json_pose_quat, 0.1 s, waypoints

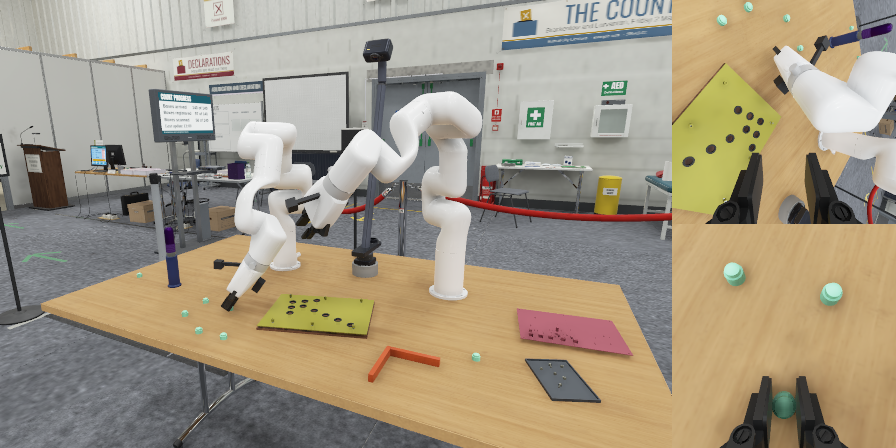R 479 -253 30, 20 -54 -82, -94 -34 0, 19. L 484 36 300, -18 -67 -72, -40 -62 67, 34. Camera 1371 569 547, -87 -44 -23, -45 89 -1
{"right": {"position": [0.479, -0.253, 0.030], "rotation": [0.173, 0.781, -0.547, 0.246], "gripper": 0.019}, "left": {"position": [0.484, 0.036, 0.300], "rotation": [0.373, 0.900, -0.226, -0.006], "gripper": 0.034}}

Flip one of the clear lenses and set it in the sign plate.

{"right": {"position": [0.479, -0.252, 0.030], "rotation": [0.175, 0.783, -0.544, 0.245], "gripper": 0.010}, "left": {"position": [0.563, 0.036, 0.245], "rotation": [0.504, 0.819, 0.228, -0.151]}}
